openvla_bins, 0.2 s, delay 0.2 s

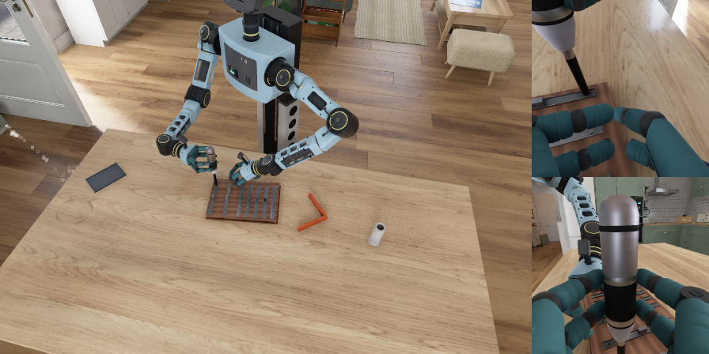R -215 -57 1344, 90 34 -27, -43 70 -57, 26, tips 19 -21 130, 19 21 130, -19 21 131, -19 -21 130. L -142 -15 1440, -76 15 63, 35 -72 59, 0, tips 1 0 132, 19 -13 105, -19 -13 106, -19 13 106. Base. Camera 1166, -1 -64 -77

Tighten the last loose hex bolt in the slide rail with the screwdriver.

128 129 129 128 128 128 25 128 128 128 128 128 128 128 128 128 128 128 128 128 128 128 128 128 128 0 128 128 128 128 128 128 128 128 128 128 128 128 128 128 128
